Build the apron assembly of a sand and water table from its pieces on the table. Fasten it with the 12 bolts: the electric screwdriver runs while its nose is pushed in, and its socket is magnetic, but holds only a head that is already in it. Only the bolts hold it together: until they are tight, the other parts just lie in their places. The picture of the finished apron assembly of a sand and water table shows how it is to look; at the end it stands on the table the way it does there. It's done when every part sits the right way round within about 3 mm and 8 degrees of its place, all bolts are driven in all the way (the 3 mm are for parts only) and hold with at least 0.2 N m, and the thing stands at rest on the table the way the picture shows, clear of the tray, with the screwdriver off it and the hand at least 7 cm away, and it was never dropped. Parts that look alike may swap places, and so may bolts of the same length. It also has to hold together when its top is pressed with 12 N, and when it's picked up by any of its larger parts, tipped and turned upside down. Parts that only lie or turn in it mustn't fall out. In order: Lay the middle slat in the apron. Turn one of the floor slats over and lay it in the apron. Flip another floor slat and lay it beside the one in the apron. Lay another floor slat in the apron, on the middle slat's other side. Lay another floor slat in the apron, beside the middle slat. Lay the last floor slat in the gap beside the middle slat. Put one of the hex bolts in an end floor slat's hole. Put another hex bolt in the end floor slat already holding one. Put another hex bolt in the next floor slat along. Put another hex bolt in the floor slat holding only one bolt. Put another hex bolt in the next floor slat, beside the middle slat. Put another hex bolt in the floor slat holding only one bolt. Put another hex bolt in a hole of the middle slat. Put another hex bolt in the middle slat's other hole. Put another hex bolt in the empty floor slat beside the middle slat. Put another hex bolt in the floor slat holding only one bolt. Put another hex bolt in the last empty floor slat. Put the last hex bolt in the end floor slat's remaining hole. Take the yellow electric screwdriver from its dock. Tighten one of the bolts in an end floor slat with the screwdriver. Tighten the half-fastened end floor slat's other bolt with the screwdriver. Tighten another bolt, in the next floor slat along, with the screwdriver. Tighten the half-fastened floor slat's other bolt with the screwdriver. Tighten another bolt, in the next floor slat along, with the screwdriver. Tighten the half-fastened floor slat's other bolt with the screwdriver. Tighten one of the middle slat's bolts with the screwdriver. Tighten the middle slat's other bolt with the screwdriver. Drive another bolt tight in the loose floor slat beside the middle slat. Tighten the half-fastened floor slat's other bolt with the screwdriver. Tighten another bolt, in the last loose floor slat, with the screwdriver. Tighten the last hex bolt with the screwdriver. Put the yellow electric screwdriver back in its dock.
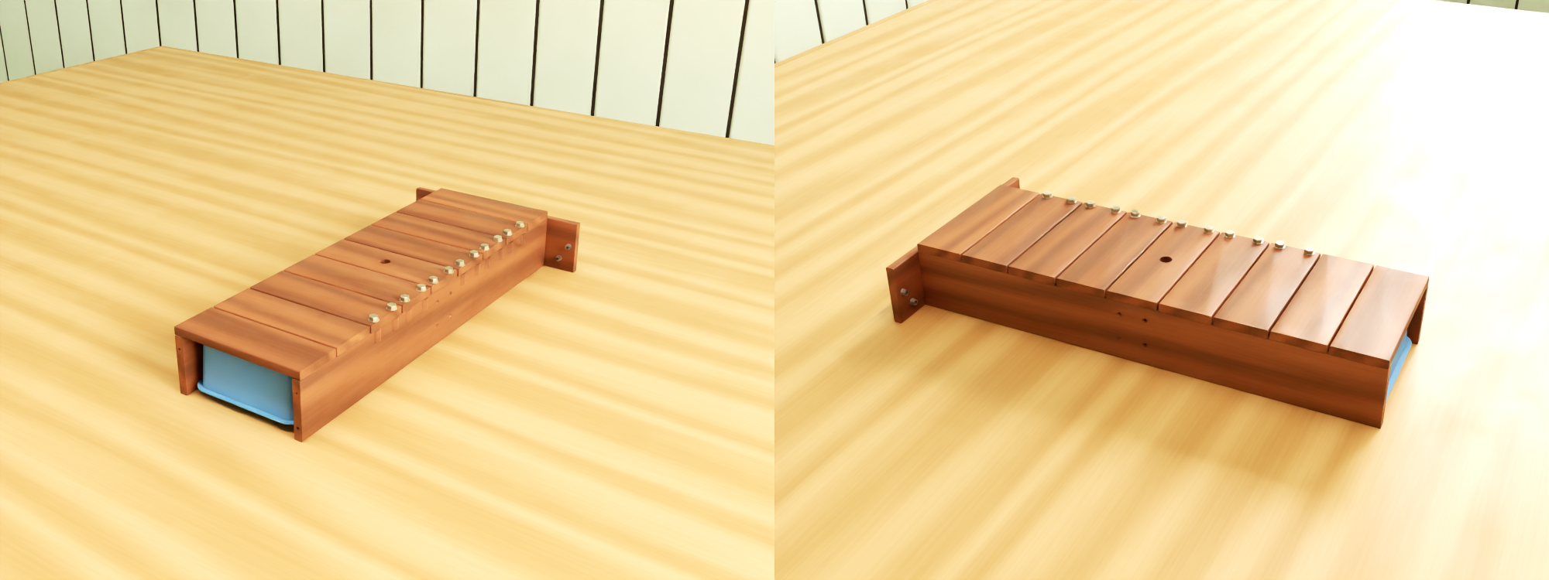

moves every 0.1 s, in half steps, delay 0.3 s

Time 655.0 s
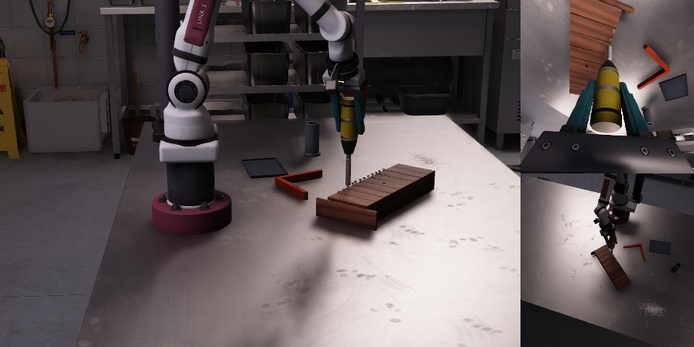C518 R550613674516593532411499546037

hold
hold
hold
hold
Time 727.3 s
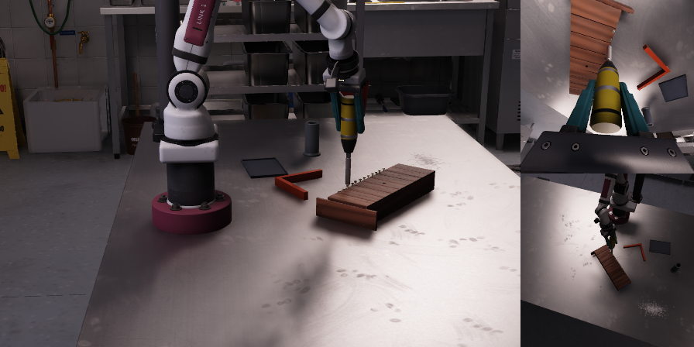C518 R550612674515594531411499546037

R502504500
hold
R502506502
R502508500
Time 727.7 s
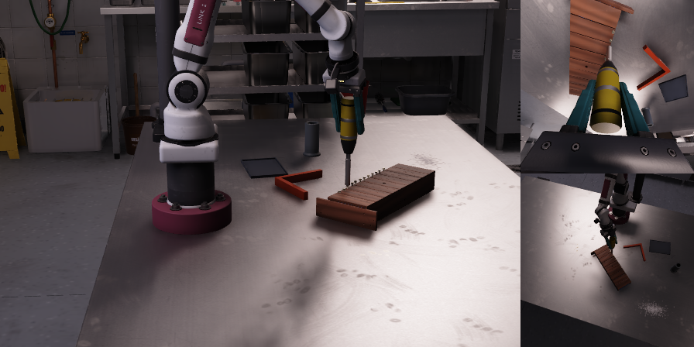C518 R550613674515594531411499546037

R500508500
hold
R498508498
hold
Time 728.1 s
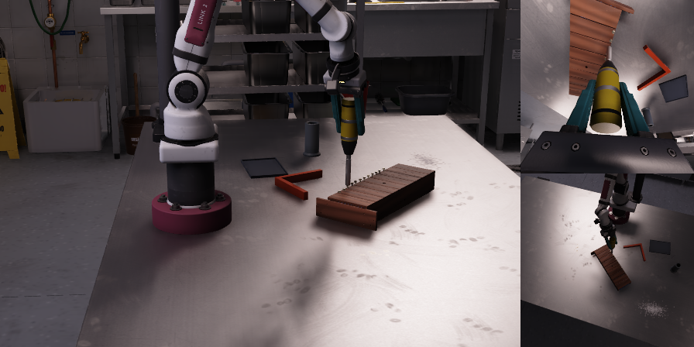C518 R550613674515594531411499546037

hold
hold
R500506500
hold
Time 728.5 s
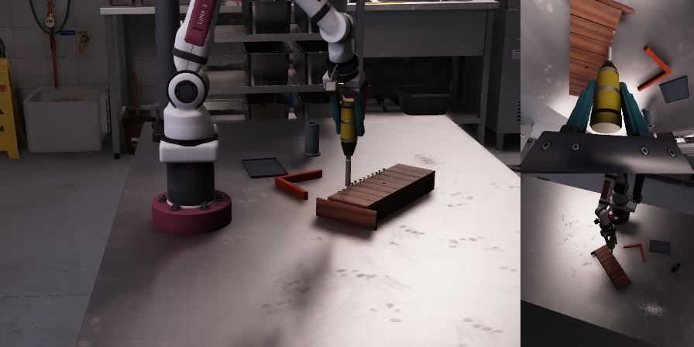C518 R550614674515594531411499546037

hold
hold
R500506500
hold
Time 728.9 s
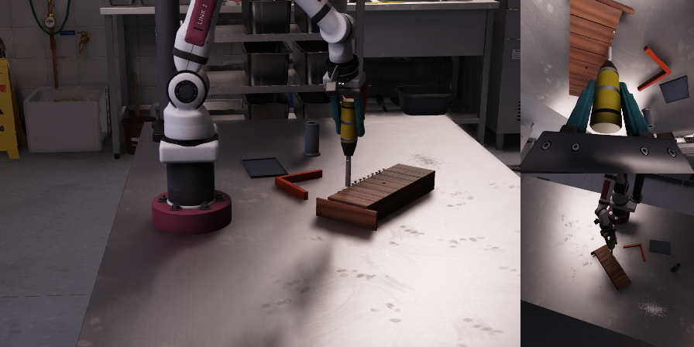C518 R550614674515594531411499546037

hold
R500506500
hold
hold
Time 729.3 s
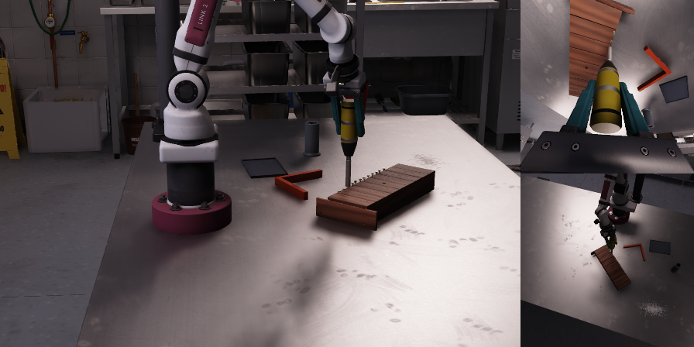C518 R550614674515594531411499546037

hold
hold
hold
hold
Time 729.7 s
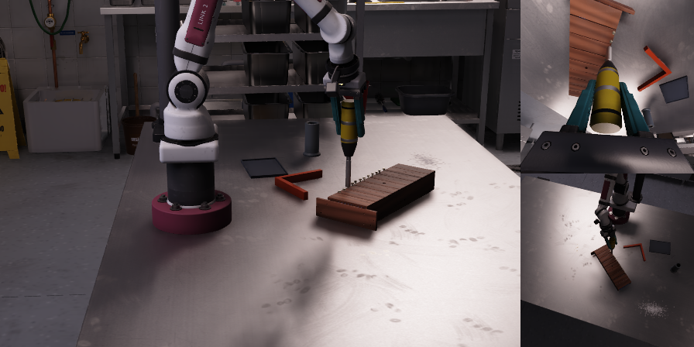C518 R550614674515594531411499546037

hold
hold
R500506500
hold
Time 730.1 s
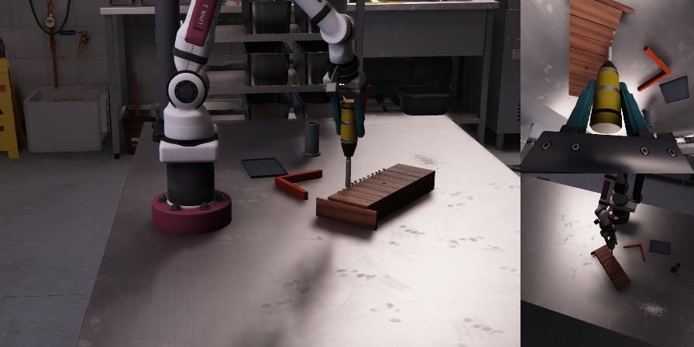C518 R550614674515594531411499546037

hold
R500506502
hold
R500506500
